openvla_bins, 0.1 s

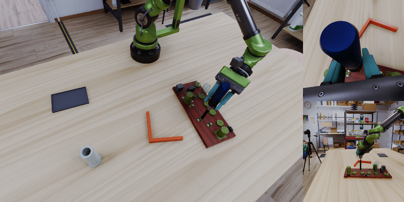R 215 7 546, -58 79 21, -71 -61 35, 36. Camera 588, 7 -56 -83

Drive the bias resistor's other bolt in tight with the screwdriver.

128 128 128 128 128 128 2
